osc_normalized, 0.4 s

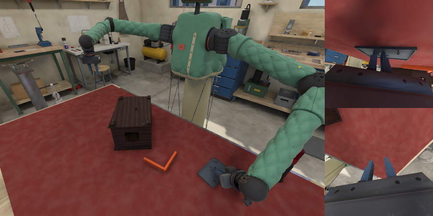R 675 -434 1042, 0 0 -100, 71 -71 -1, 30. L 645 554 779, -42 -57 -71, 80 -59 0, 11. Base. Camera 1141 603 1434, -63 -53 -56, -65 76 1

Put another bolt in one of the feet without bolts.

[0.000, 0.000, 0.000, 0.000, 0.000, 0.000, 0.45, -0.002, 0.000, -0.002, 0.009, -0.005, -0.001, 1.00, 0.000, 0.000, 0.000]
